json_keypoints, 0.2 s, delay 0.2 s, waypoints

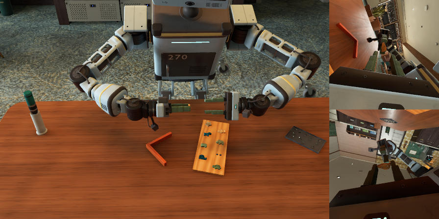R 469 -34 191, -1 100 2, -89 0 -45, 37. L 466 49 194, 0 -100 0, -50 0 86, 35. Base. Camera 1353 -138 893, -78 1 -63, 2 100 0
{"right": {"points": [469.8, -154.1, 188.5, 494.4, -34.2, 203.7, 443.6, -34.0, 178.4]}, "left": {"points": [465.7, 169.3, 194.2, 451.7, 49.2, 217.5, 479.5, 49.4, 169.7]}, "base": [0.0, 0.0, 0.000]}

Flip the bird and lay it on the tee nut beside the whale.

{"right": {"points": [469.6, -153.7, 188.8, 491.4, -33.8, 202.6, 446.0, -33.7, 179.6]}, "left": {"points": [464.5, 170.4, 194.9, 451.0, 50.1, 217.5, 478.5, 50.8, 169.5]}, "base": [0.0, 53.4, 0.000]}
